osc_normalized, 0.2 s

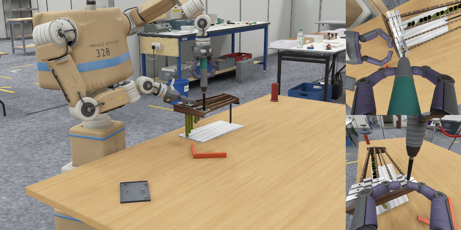R 400 148 179, 64 65 -41, 72 -70 0, 10, tips 0 -13 130, 0 13 131. L 438 164 276, 0 0 -100, 58 82 0, 24, tips 0 22 129, 0 -19 129. Base. Camera 1088 -1554 640, -40 87 -27, 91 41 -3

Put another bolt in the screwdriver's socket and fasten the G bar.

[0.000, 0.000, 0.000, 0.000, 0.000, 0.000, 0.85, 0.000, 0.000, 0.000, 0.000, 0.000, 0.000, 0.000, 0.000, 0.000, 0.000, 0.000, 0.000, 0.86, 0.000, 0.000, 0.000, 0.000, -0.004, 0.007, 0.000, 0.000, 0.000]
